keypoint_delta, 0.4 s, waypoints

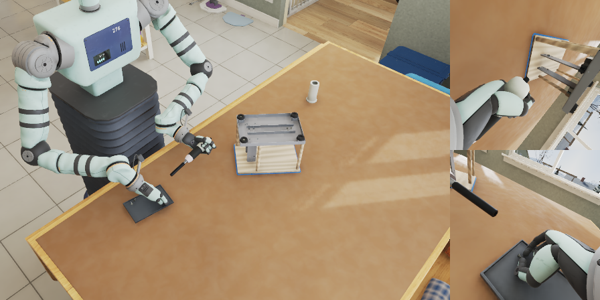R -212 1132 846, 25 93 28, 75 -1 -66, 1, tips 16 30 89, 15 50 91, 5 38 52. L -34 1022 995, 76 -33 -56, -35 -93 7, 0, tips 31 -55 85, 17 -29 61, 5 -28 60. Base. Camera 1892, 1 72 69, 100 -1 0

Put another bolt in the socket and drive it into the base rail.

R499494502498501503504501497t500500500i500500501m500500502 L500499500500501500500501500t498491494i501491480m500489486 B500500500
